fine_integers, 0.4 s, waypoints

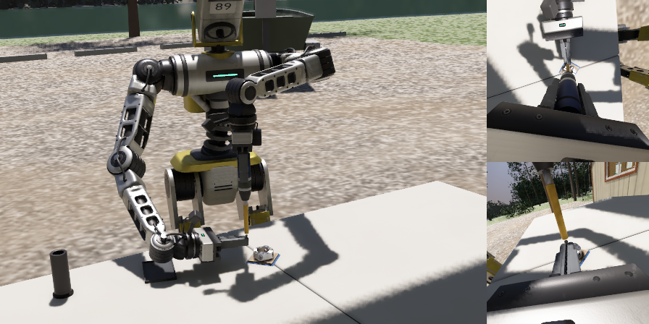R 476 -70 820, 0 100 -7, 100 0 0, 2. L 476 -61 996, 0 0 -100, -94 34 0, 33. Base. Camera 1839 -477 1435, -92 28 -27, 30 95 -3
47640,-6954,82005,-12617,-12649,-11731,179,47589,-6098,99564,-17983,25741,46,3269,0,0,0

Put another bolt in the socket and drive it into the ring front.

47625,-6952,82019,-12615,-12649,-11734,0,47487,-6166,98390,-17981,25734,51,0,-3,-1,-2
